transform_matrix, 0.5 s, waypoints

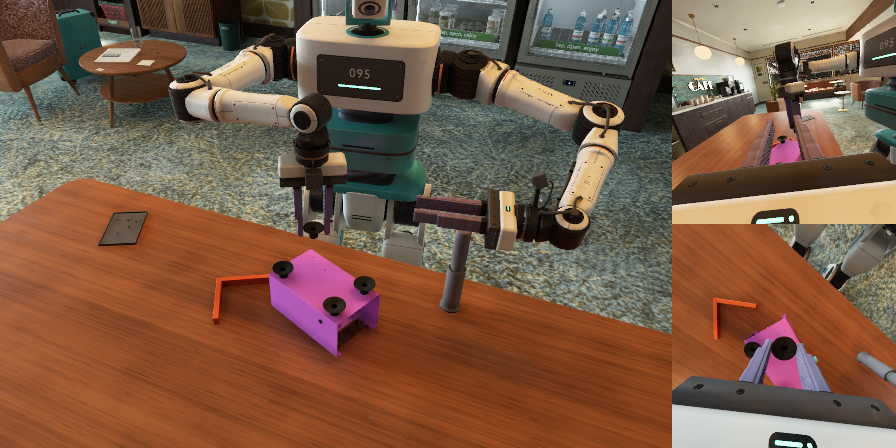R 442 -31 194, 0 -1 -100, -35 94 0, 44. L 469 188 297, 0 -100 0, -100 0 0, 36. Base. Camera 1281 219 837, -79 -19 -59, -24 97 0
right matrix: -0.939 -0.345 -0.003 0.442 -0.345 0.939 -0.006 -0.031 0.005 -0.004 -1.000 0.194; gripper: 0.044
left matrix: -0.003 -1.000 0.005 0.469 -0.002 -0.005 -1.000 0.188 1.000 -0.003 -0.002 0.297; gripper: 0.036
base: 0.000 0.000 0.000

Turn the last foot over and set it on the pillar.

right matrix: -0.939 -0.345 -0.003 0.434 -0.345 0.939 -0.006 -0.033 0.005 -0.004 -1.000 0.159; gripper: 0.039
left matrix: -0.004 -1.000 0.005 0.469 -0.002 -0.005 -1.000 0.188 1.000 -0.004 -0.002 0.298
